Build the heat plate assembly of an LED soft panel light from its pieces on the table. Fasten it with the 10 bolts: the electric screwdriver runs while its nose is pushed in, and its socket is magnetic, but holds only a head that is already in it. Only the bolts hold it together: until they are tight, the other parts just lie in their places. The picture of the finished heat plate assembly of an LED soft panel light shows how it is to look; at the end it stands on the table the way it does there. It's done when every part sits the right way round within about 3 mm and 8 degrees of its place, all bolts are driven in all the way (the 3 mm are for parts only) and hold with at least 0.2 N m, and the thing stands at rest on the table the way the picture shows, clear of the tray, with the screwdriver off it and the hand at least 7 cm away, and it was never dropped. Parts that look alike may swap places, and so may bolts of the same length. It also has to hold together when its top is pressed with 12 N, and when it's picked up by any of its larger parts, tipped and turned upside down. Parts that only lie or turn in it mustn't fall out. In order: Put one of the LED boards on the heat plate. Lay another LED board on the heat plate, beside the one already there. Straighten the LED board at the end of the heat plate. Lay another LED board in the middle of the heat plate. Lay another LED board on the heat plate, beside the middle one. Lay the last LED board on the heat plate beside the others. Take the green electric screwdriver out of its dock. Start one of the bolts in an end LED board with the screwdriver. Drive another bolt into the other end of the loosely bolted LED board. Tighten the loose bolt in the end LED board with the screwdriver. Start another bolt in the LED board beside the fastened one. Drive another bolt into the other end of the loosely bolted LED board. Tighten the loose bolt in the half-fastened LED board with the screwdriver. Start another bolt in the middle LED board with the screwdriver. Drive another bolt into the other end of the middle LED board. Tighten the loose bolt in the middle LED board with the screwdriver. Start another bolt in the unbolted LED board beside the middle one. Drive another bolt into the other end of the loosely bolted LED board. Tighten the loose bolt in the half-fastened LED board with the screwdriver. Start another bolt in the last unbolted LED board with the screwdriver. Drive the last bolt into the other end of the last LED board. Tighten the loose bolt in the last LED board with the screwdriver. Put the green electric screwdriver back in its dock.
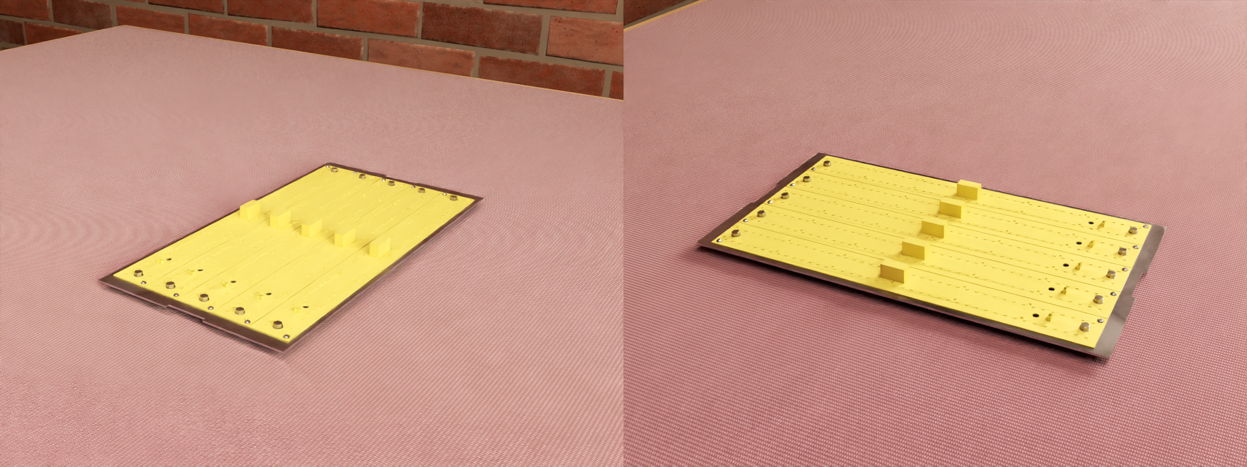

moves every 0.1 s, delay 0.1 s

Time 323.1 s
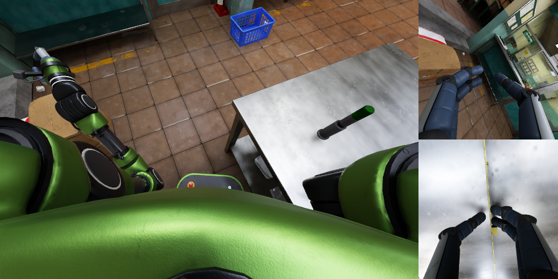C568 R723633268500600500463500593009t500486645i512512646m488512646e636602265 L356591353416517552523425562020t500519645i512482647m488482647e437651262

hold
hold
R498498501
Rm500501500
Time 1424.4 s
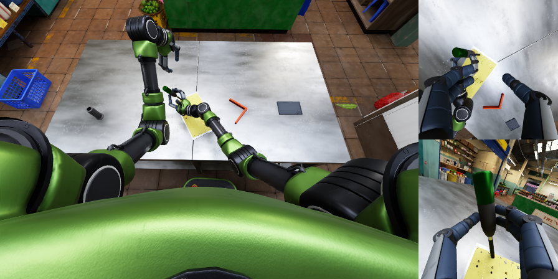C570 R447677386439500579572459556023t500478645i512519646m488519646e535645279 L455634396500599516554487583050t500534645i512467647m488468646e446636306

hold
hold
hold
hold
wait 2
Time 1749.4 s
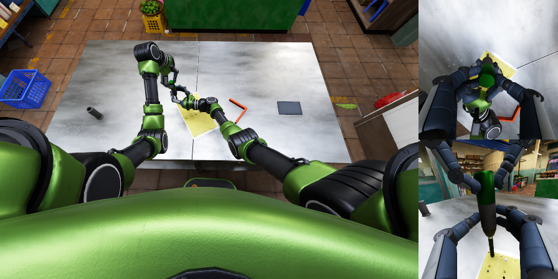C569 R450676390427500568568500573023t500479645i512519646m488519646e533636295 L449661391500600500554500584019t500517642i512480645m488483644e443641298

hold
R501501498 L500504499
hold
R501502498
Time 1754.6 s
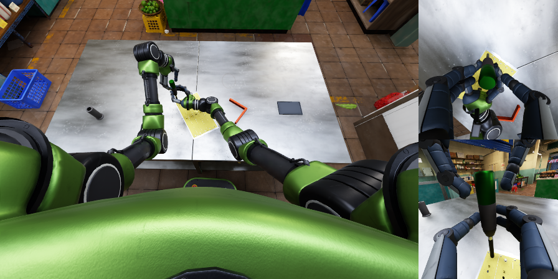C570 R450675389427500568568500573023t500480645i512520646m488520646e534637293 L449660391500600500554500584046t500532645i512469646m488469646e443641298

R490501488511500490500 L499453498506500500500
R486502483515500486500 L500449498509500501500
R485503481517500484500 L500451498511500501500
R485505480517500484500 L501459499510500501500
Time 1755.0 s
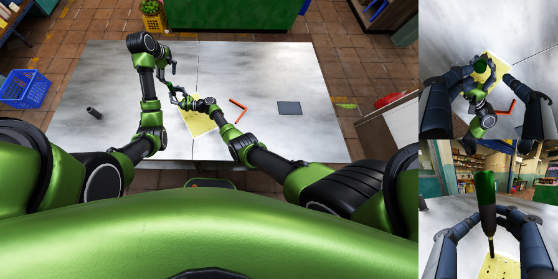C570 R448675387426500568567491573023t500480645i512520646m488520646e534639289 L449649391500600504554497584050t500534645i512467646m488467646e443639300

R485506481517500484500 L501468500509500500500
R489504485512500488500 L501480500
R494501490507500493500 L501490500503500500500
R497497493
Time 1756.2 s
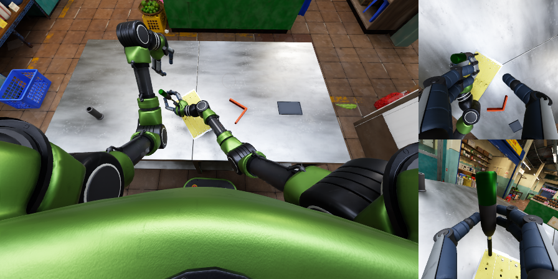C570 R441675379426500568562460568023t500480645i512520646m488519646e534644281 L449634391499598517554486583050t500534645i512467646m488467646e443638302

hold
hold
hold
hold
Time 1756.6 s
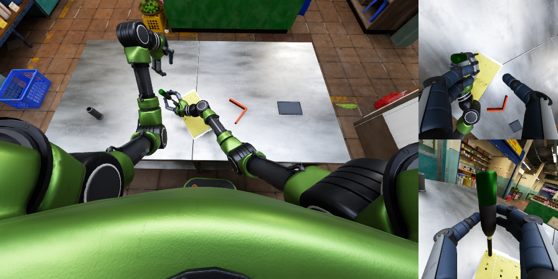C570 R441675379426500568562460568023t500480645i512520646m488519646e534644281 L449634391499598517554486583050t500534645i512467646m488467646e443638302

hold
hold
hold
hold
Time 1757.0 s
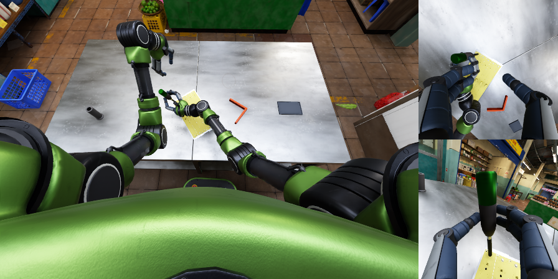C570 R441675379426500568562460568023t500480645i512520646m488519646e534644281 L449634391499598517554486583050t500534645i512467646m488467646e443638302

hold
hold
hold
hold
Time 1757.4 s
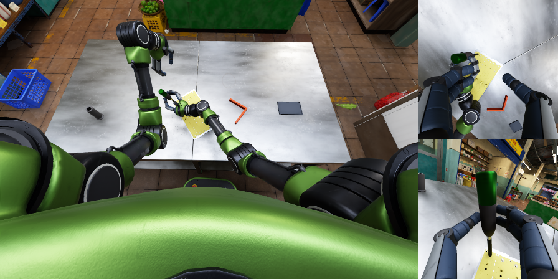C570 R441675379426500568562460568023t500480645i512520646m488519646e534644281 L449634391499598517554486583050t500534645i512467646m488467646e443638302

hold
hold
hold
hold
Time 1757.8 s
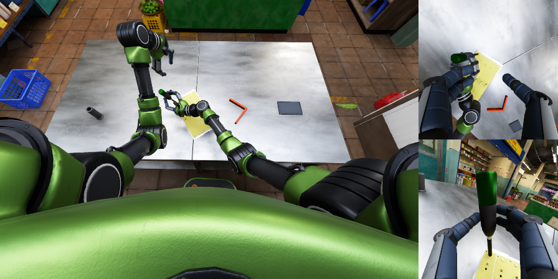C570 R441675379426500568562460568023t500480645i512520646m488519646e534644281 L449634391499598517554486583050t500534645i512467646m488467646e443638302

hold
hold
hold
hold
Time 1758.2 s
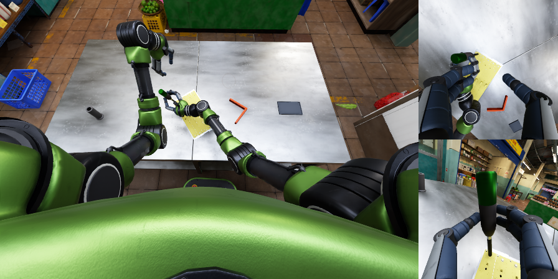C570 R441675379426500568562460568023t500480645i512520646m488519646e534644281 L449634391499598517554486583050t500534645i512467646m488467646e443638302

hold
hold
hold
hold
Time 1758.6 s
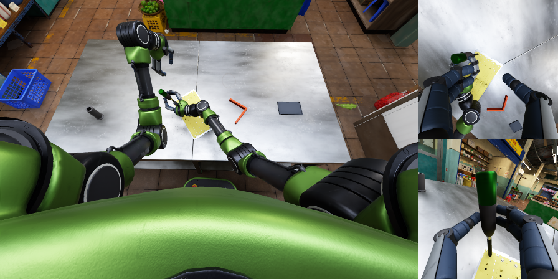C570 R441675379426500568562460568023t500480645i512520646m488519646e534644281 L449634391499598517554486583050t500534645i512467646m488467646e443638302

hold
hold
hold
hold
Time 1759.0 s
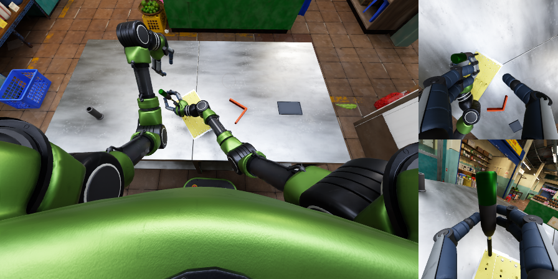C570 R441675379426500568562460568023t500480645i512520646m488519646e534644281 L449634391499598517554486583050t500534645i512467646m488467646e443638302

Rt500520493
hold
hold
Rt500521492m500484494
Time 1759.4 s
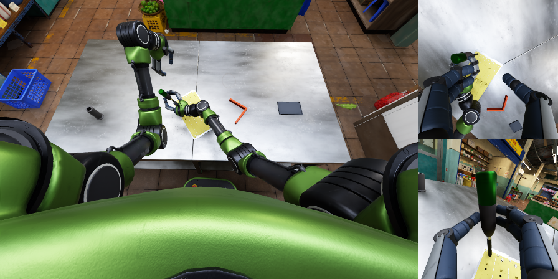C570 R441675379426500568562460568023t500479645i512520646m488519646e534644281 L449634391499598517554486583050t500534645i512467646m488467646e443638302

hold
hold
hold
hold
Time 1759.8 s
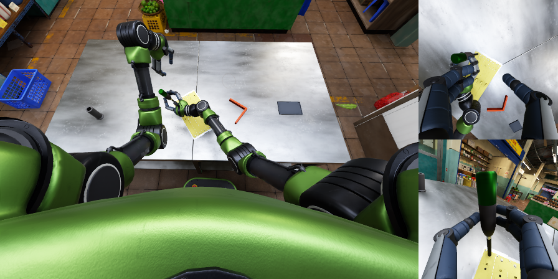C570 R441675379426500568562460568023t500479645i512520646m488519646e534644281 L449634391499598517554486583050t500534645i512467646m488467646e443638302

hold
hold
hold
hold
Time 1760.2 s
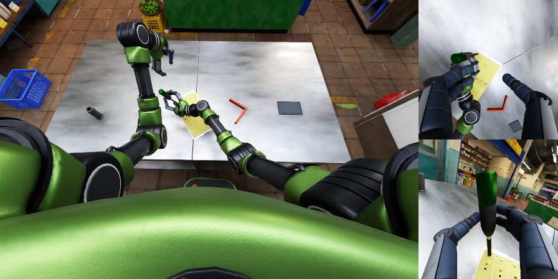C570 R441675379426500568562460568023t500479645i512520646m488519646e534644281 L449634391499598517554486583050t500534645i512467646m488467646e443638302

hold
hold
hold
hold
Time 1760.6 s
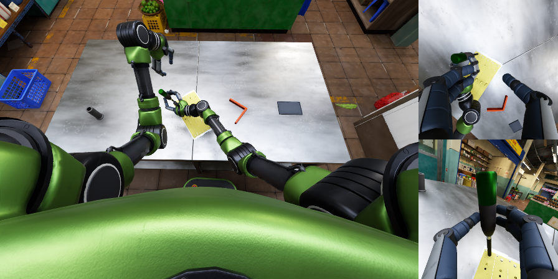C570 R441675379426500568562460568023t500479645i512520646m488519646e534644281 L449634391499598517554486583050t500534645i512467646m488467646e443638302

hold
hold
hold
hold
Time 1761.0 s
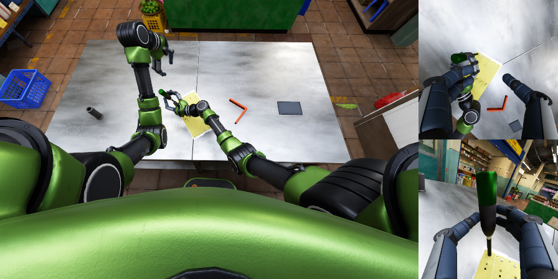C570 R441675379426500568562460568023t500479645i512520646m488519646e534644281 L449634391499598517554486583050t500534645i512467646m488467646e443638302

hold
hold
hold
hold
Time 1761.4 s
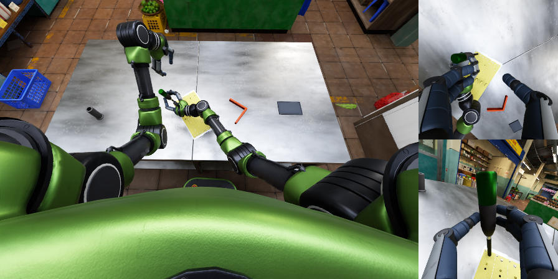C570 R441675379426500568562460568023t500479645i512520646m488519646e534644281 L449634391499598517554486583050t500534645i512467646m488467646e443638302

hold
hold
hold
hold
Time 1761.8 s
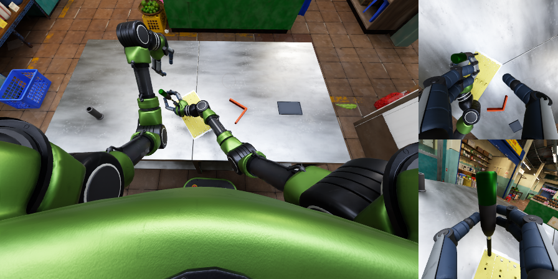C570 R441675379426500568562460568023t500479645i512520646m488519646e534644281 L449634391499598517554486583050t500534645i512467646m488467646e443638302

hold
hold
hold
hold
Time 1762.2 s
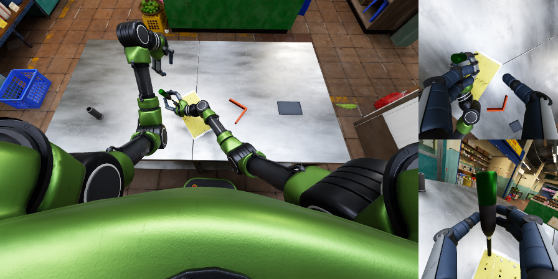C570 R441675379426500568562460567023t500479645i512520646m488519646e534644281 L449634391499598517554486583050t500534645i512467646m488467646e443638302

hold
hold
hold
hold
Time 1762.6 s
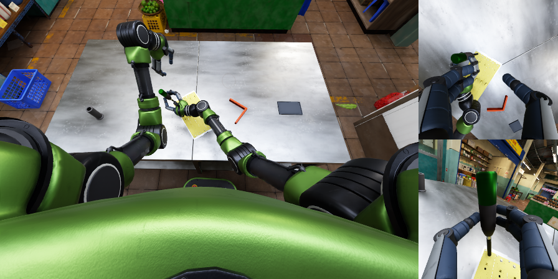C570 R441675379426500568562460567023t500479645i512520646m488519646e534644281 L449634391499598517554486583050t500534645i512467646m488467646e443638302

hold
hold
hold
hold
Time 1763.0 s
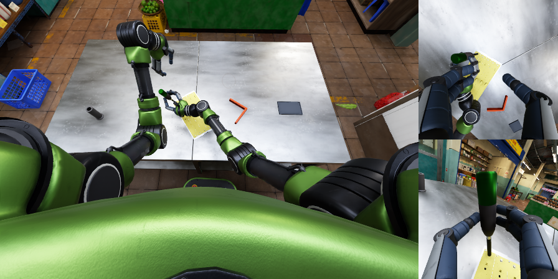C570 R441675379426500568562460567023t500479645i512520646m488519646e534644281 L449634391499598517554486583050t500534645i512467646m488467646e443638302

hold
hold
hold
hold
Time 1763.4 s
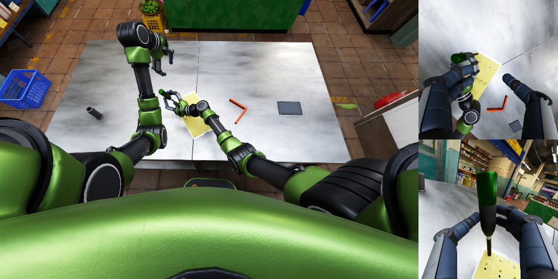C570 R441675379426500568562460567023t500479645i512520646m488519646e534644281 L449634391499598517554486583050t500534645i512467646m488467646e443638302

hold
hold
hold
hold
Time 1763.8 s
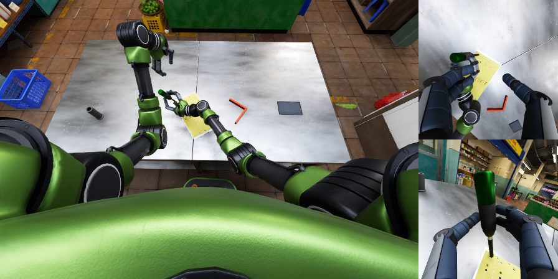C570 R441675379426500568562460567023t500479645i512519646m488519646e534644281 L449634391499598517554486583050t500534645i512467646m488467646e443638302

hold
hold
hold
hold
hold
hold
hold
hold
hold
Ri500482493
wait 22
Rt500521491
hold
hold
hold
hold
hold
hold
hold
hold
hold
hold
hold
hold
hold
hold
hold
hold
hold
hold
R501499498
R501499497
R500500497
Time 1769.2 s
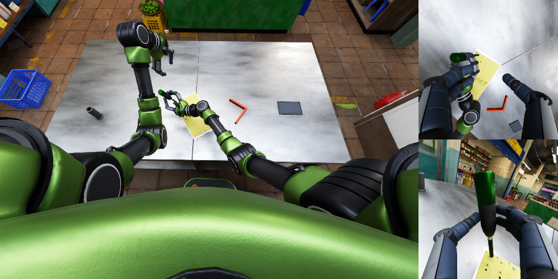C570 R441675379427500568562459567023t500479645i512519646m488519646e534644281 L449634391499598517554486583050t500534645i512467646m488467646e443638302

R500500498
R502500501498500502500
R505498506493500505500
R508496511489500508500
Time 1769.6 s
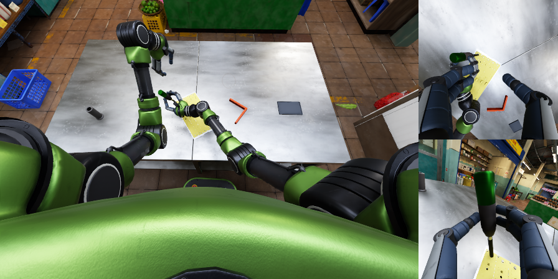C570 R441676379426500568562461568023t500479645i512519646m488519646e534644281 L449634391499598517554486583050t500534645i512467646m488467646e443638302

R510495514487500510500
R511496513486500510500
R511497512486500510500
R510498511488500509500
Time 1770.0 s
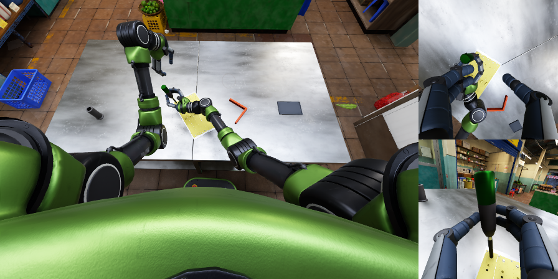C570 R443675383426502568565476572023t500479645i512519646m488519646e534642285 L449634391499598518554486583050t500534645i512467646m488467646e443638302

R508499509490500507500
R507500506493500505500
R504500503496500503500
hold
